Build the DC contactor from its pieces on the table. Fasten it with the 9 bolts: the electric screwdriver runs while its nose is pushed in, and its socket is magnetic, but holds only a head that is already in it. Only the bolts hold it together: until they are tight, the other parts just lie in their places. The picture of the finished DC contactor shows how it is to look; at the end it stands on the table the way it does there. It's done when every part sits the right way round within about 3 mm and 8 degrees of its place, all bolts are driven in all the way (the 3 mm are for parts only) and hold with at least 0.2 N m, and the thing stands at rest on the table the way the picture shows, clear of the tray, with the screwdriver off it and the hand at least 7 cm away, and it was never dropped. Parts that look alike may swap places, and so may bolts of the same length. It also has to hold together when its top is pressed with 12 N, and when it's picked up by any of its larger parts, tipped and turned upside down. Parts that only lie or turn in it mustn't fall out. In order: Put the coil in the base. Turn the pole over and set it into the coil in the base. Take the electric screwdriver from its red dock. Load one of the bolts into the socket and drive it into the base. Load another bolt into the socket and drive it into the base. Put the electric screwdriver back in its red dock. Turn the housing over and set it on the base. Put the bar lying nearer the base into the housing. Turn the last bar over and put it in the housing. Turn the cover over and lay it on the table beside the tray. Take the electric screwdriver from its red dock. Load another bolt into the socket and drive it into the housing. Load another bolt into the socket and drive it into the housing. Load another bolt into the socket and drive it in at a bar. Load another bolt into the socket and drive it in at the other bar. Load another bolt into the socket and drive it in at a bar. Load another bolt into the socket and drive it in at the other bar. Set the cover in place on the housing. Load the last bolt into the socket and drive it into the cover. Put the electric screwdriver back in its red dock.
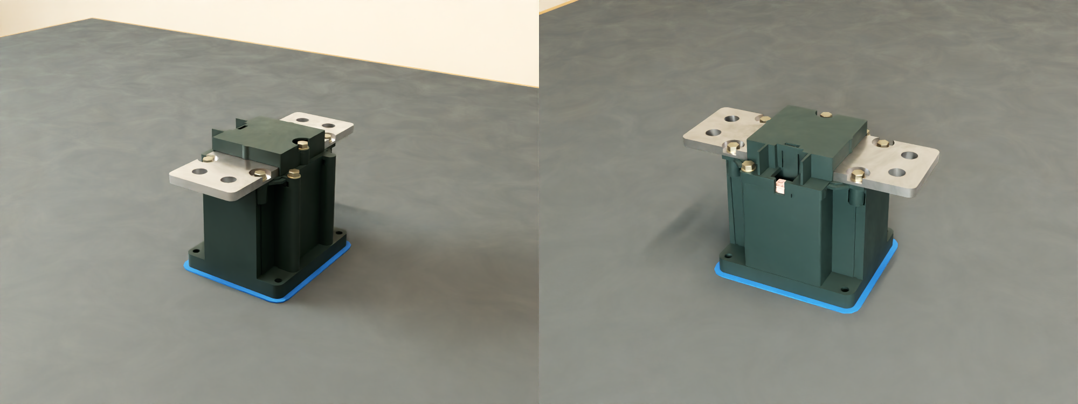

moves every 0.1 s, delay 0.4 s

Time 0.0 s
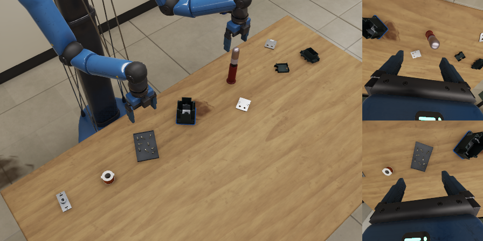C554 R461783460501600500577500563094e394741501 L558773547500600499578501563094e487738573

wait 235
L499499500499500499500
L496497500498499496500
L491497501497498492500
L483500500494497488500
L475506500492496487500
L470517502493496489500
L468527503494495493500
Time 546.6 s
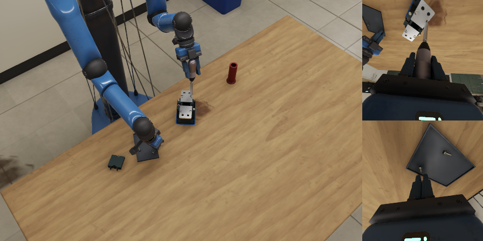C554 R471837455515596522418500557006e412763502 L511783509519588457591500540039e471773597

R499503498 L500501501
R500504500500501500500 L500501501
R500504500 L499501500
R499502500 L499501500
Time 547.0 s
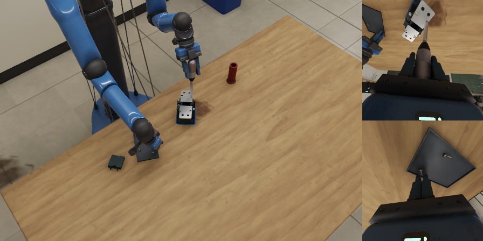C554 R470838454515596522419500559006e412763501 L511783510519588457591500540039e471773597

R498500498 L500501501
R497500498 L500500501
R497500498
R498499498
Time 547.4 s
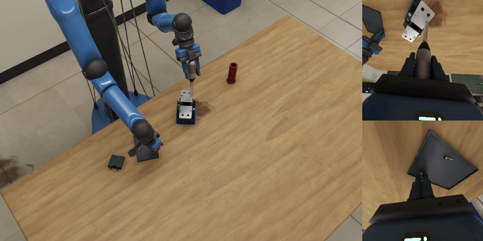C554 R470840453516596521420500560006e412763501 L511784510520588457591500540039e471773597

R498499498
R498500497499500501500
R498501497498500502500
R498501497494500504500
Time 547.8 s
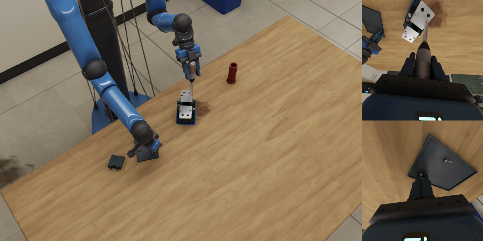C554 R469841453516596521420500560006e412763501 L511785510519588457591500540039e471773598

R496502496490500507500
R496503497489500509500
R498502497489500509500
R499501498493500505500
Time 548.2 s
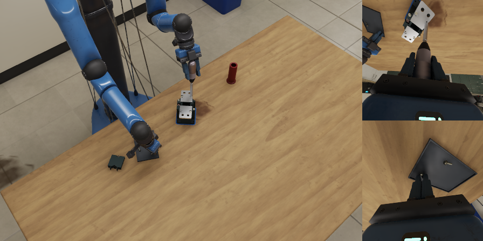C554 R469841451514597520420500560006e412763500 L511785510519588457591500540039e471773598

hold
L499499500
R499499500500500500494
hold
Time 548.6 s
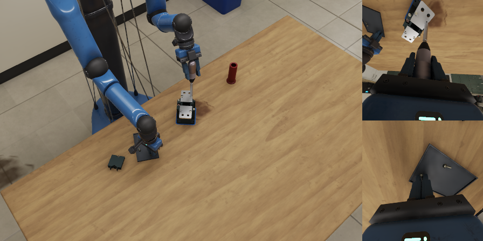C554 R467842450502600504420499560006e413764504 L511785510519588457591500540039e471773598

hold
R500500501 L500499501500500501500
hold
hold
